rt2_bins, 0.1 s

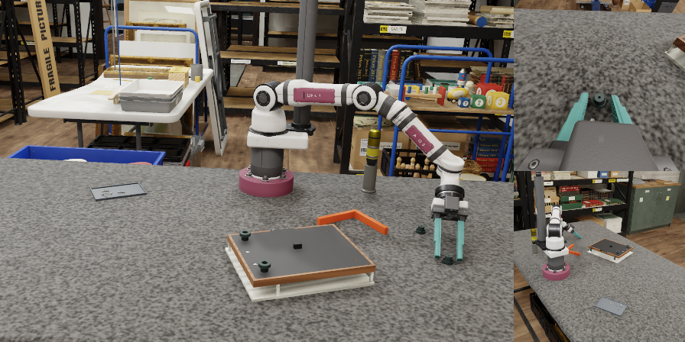R 430 443 19, 75 -13 -64, -18 -98 0, 38. Camera 1596 27 608, -94 -3 -33, -5 100 4

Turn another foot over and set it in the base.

0 128 128 127 128 128 128 135
